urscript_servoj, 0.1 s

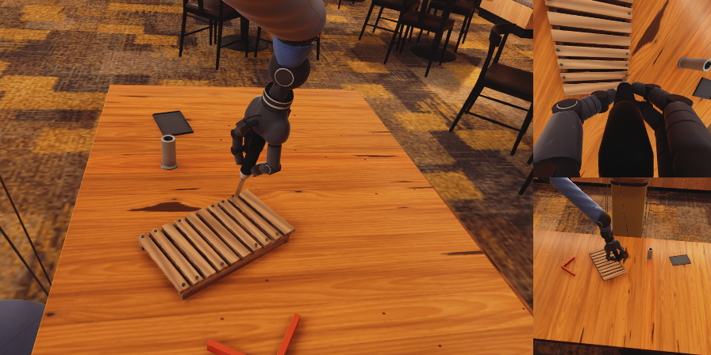R joints 85 24 -112 88 -57 10 35, 755 -25 165, -15 24 -96, -46 84 28, 16, tips 0 -19 175, 15 23 178, -15 17 176. Torso joints 909. Base. Camera 592 -812 708, 20 79 -58, 98 -18 10
servoj([1.4845, 0.4239, -1.9619, 1.5359, -0.9954, 0.1700, 0.6155])
rq_move(228)
set_thumb([0.000, -0.019, 0.175])
set_index([0.015, 0.023, 0.178])
set_middle([-0.015, 0.017, 0.176])
set_torso([0.909])
set_base([0.000, 0.000, 0.0000])

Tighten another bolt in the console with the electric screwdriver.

servoj([1.4841, 0.4085, -1.9640, 1.5324, -1.0123, 0.1714, 0.6297])
rq_move(253)
set_thumb([0.000, -0.001, 0.167])
set_index([0.015, 0.005, 0.171])
set_middle([-0.015, 0.006, 0.172])
set_base([0.000, 0.000, -0.0002])
